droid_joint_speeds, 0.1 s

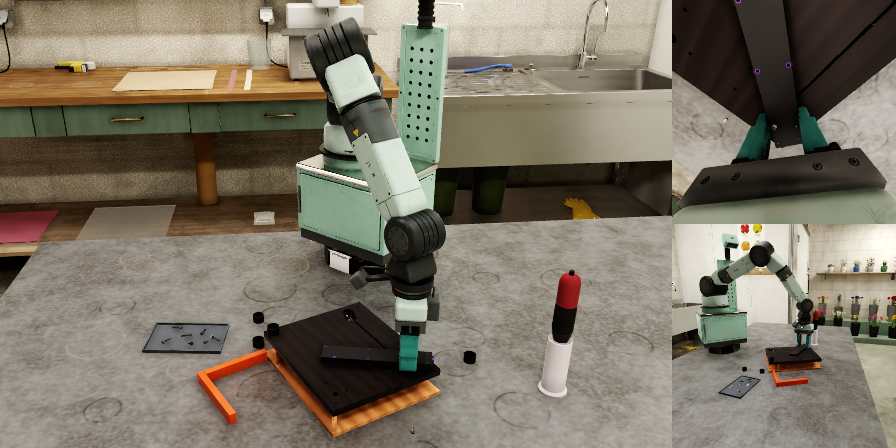R joints -30 60 26 93 -42 36 -44, 353 358 66, 1 0 -100, -84 -55 -1, 40. Camera 1141 840 712, -71 -58 -40, -63 78 0

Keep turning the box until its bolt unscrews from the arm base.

[0.00, 0.00, 0.00, 0.00, 0.00, 0.00, 0.00, 0.99]
